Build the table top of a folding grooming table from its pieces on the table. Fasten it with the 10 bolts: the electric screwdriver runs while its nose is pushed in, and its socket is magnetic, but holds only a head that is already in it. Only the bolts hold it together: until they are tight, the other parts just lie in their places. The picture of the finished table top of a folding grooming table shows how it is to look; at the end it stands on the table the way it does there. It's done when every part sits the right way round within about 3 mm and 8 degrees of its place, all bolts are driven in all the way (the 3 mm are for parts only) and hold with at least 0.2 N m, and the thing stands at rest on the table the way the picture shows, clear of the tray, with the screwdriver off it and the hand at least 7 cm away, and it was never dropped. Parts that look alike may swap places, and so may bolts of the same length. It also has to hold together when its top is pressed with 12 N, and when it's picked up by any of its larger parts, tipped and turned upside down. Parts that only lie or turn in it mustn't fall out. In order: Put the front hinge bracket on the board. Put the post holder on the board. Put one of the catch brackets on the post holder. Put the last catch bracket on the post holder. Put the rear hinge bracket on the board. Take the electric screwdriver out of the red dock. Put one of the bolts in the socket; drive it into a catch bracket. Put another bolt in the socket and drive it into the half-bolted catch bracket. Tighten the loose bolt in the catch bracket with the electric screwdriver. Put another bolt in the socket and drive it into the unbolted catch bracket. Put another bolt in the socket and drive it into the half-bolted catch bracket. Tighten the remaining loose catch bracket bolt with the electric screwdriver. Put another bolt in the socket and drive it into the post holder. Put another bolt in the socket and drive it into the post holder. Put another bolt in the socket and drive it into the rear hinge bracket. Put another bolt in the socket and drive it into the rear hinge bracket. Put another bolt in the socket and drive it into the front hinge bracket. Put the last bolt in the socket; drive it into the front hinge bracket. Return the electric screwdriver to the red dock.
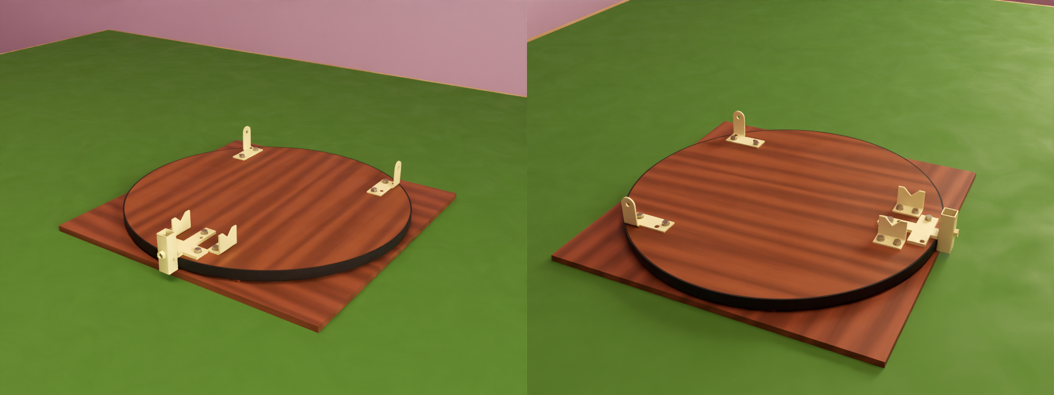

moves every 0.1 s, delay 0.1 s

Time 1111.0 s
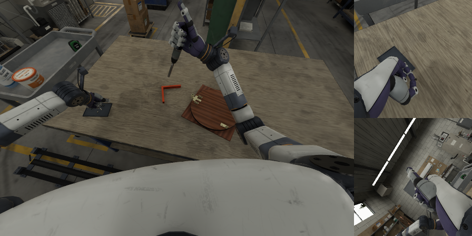C560 R497546353429463440449468580000t568594579i522537567m506532559r489529557l473536568e577611298 L412629352555578530580460455000t517460606i519447608m506455566r490458559l479460553e366570254

L551497507513523481500
L552497507513524481500e505508507
L551496507512523482500
L551496508512523482500
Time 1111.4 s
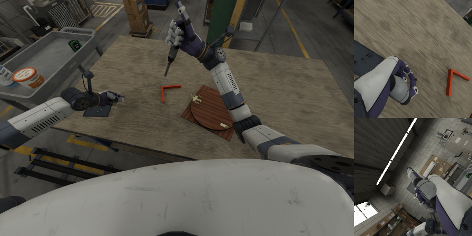C560 R495545353431462438448467579000t568594579i522537567m506532559r489529557l473536568e575611299 L434627354581555518548454426000t517460606i519447608m506455566r490458559l479460553e367574254

L551498508512522482500
L552498510512522482500e527545517
L554498510513522481500
L552498509512521482500
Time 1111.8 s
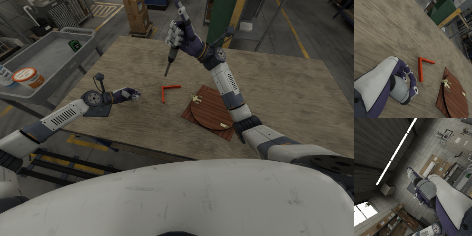C560 R495545353431462438448467579000t568594579i522537567m506532559r489529557l473536568e575611299 L456624357595531497510460409000t517460606i519447608m506455566r490458559l479460553e374584261

L549497508512520483500i501503498
L542497507510517486500
L535498506508515488500
L527497505507512491500
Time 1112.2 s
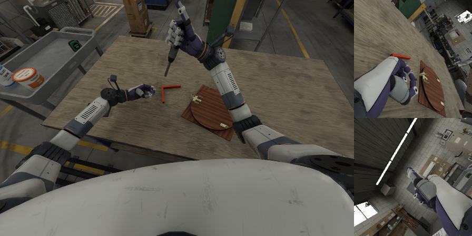C560 R495545353431462438448467579000t568594580i522537567m506532559r489529557l473536568e575611299 L475622359596512474478475406000t517460606i519447608m506455566r490458559l479460553e392603270

L520497504505508493500t500498499
L510499502
L503499500501501499500
hold
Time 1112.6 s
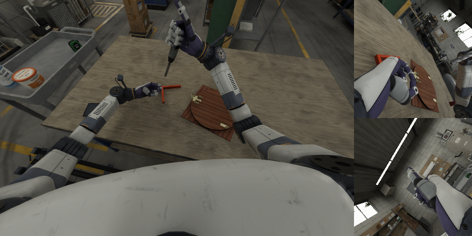C560 R495545353431462438448467579000t568594580i522537567m506532559r489529557l473536568e575611299 L482621360594505465467482407000t517460606i520447608m506455566r490458559l479460553e403608276

L500500500
hold
hold
hold
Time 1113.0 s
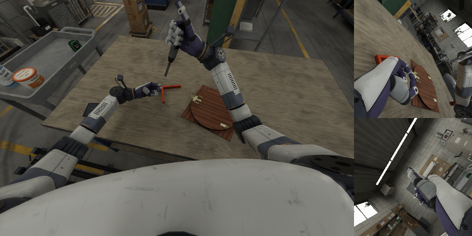C560 R495545353431462438448467579000t568594580i522537567m506532559r489529557l473536568e575611299 L482621360594506465466483407000t517460606i520447608m506455566r490458559l479460553e403608276

hold
hold
hold
Lt501498499
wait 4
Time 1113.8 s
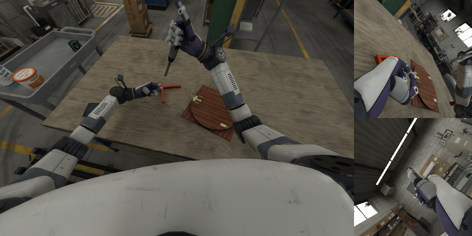C560 R495545353431462438448467579000t568594580i522537567m506532559r489529557l473536568e575611299 L482621360594506465466483407000t518460606i520447608m506455566r490458559l479460553e403608276

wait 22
Lt500498500
hold
hold
Li500503498
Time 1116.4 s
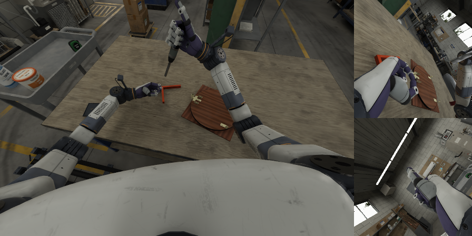C560 R495545353431462438448467579000t568594580i522537567m506532559r489529557l473536568e575611299 L482621360594506465466483407000t518460607i520447607m506455566r490458559l479460553e403608276

hold
Lt500497498
Lt500497498i500502500
hold
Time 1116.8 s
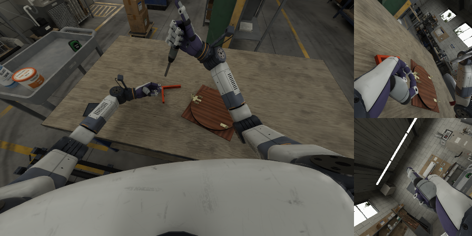C560 R495545353431462438448467579000t568594580i522537567m506532559r489529557l473536568e575611299 L482621360594506465466483407000t518459606i519448607m506455565r490458559l479460553e403608276

hold
hold
Lt500497499
hold
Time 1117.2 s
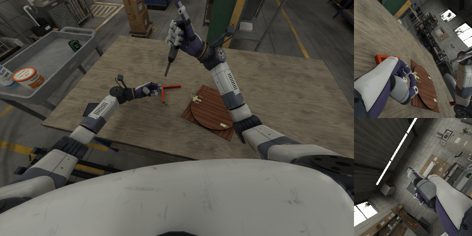C560 R495545353431462438448467579000t568594580i522537567m506532559r489529557l473536568e575611299 L482621360594506465466483407000t517459606i519448607m506455565r490458559l479460553e403608276

Li500502499
hold
hold
Li501503499
hold
hold
Lt500496498
hold
hold
hold
Li500503498
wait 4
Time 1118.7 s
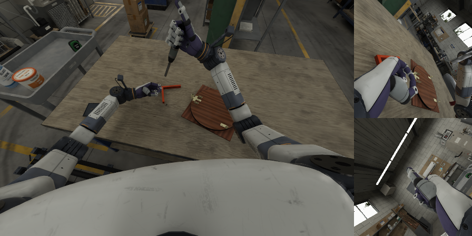C560 R495545353431462438448467579000t568594580i522537567m506532559r489529557l473536568e575611299 L482621360594506465466483407000t517459607i519449608m506455565r490458559l479460553e403608276

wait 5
R500502499 L500500500500501501500
R498511498502497500500 L500499500499506502500
R495522498503494501500 L500499501498510504500
R492529497503491501500 L500500502498510504500
R491532496503491500500 L499501502499508504500
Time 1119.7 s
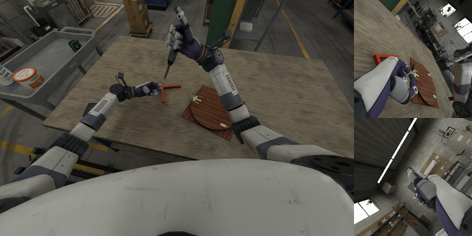C560 R494549352434462435445465576000t568594580i522537567m506532559r489529557l473536568e573612298 L482621360591508458460481410000t517459607i519449608m506455565r490458559l479460553e404605280

R493529495503492500500
R495524495503493500500
R496518496503494500500
R497513497503495500500
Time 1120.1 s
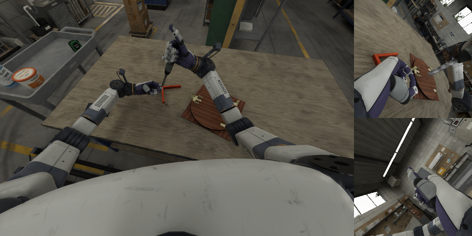C560 R492562350442464427437463568000t568594580i522537567m506532559r489529557l473536568e567614298 L481622360587510452455478413000t517459607i519449608m506455565r490458559l479460553e406603283

hold
hold
R500499499
hold
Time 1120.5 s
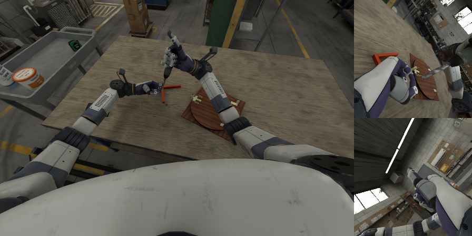C560 R491565349445465424434461565000t568594580i522537567m506532559r489529557l473536568e566613298 L482622360587510452455478413000t517459607i519449608m506455565r490458559l479460553e406603283

R500500500
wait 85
Lt501497498m500500501l500500501
Lt501499499i500500499m500500502r500500502l500500502
Lt500502500i499496500m500502505r500501505l500501505
Lt500503500i499495500m500500504r500501503
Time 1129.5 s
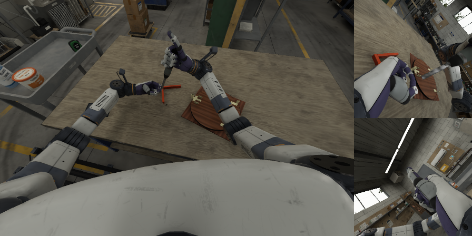C560 R491565349445466424434461565000t568594580i522537567m506532559r489529557l473536568e566613298 L481622360587510452455478413000t517459606i519449607m506456566r490458559l479460554e406603283

Lt500503500m500500502r500500502l500501504
Lm500500502r500500502
Lm500500502
Lm500500502r500500502
Lm500500502r500500502
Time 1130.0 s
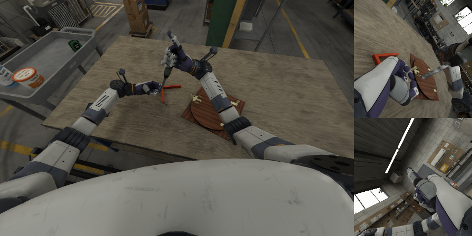C560 R491565349445466424434461565000t568594580i522537567m506532559r489529557l473536568e566613298 L481622360587510452455478413000t517462606i519444608m506456572r490459564l478461559e406603283

Lm500500502
Lm500500502r500501501
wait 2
R500498500
R503491500500501500500
R506481501e509496503
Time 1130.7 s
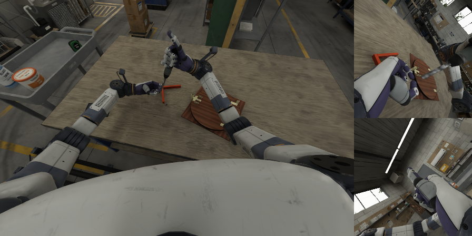C560 R491565349445466424434461565000t568594580i522537567m506532559r489529557l473536568e566613298 L481622360587510452455478413000t517462606i519443608m507457574r490460566l478461559e406603283

R508473502499505500500
R507470504498509499500
R506471505497510499500
R506473504497510499500
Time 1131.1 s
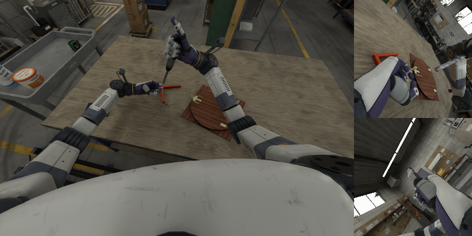C560 R494554351439464430440463571000t568594580i522537567m506532559r489529557l473536568e570612299 L481621360587510452455478413000t517462606i519443608m507457574r490460566l478461559e406603283

R505478504498508499500
R503482503498507500500
R501489502
R500496500
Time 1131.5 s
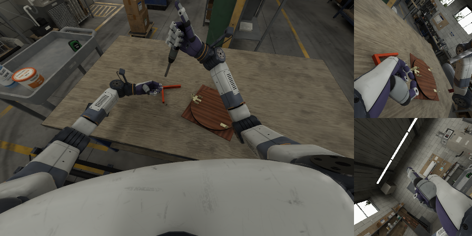C560 R495546353431462438448466578000t568594580i522537567m506532559r489529557l473536568e574611299 L481621360587510452455478413000t517462606i519443608m507457574r490460566l478461559e406603283

hold
hold
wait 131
R501499500
R508499501
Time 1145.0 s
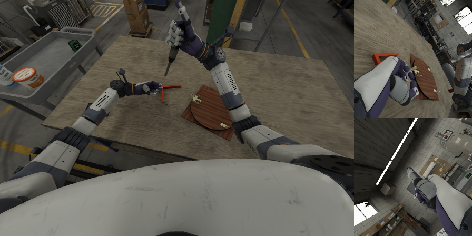C560 R495545353431462438448466579000t568594580i522537567m506532559r489529557l473536568e574611299 L481621360587510452455478413000t517462606i519443608m507457574r490460566l478461559e406603283

R520498502e515496498
R531499504500500499500
R539499505
R538500505
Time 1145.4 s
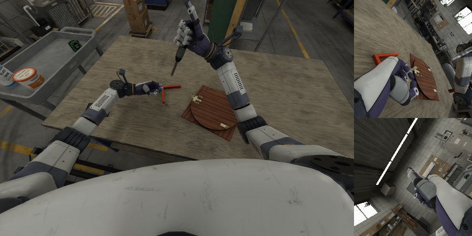C560 R505545354431462439448467579000t568594580i522537567m506532559r489529557l473536568e579610298 L481622360587510452455479413000t517462606i519443608m507457574r490460566l478461559e406603283

R533499504
R526500503
R521500502
R514500501
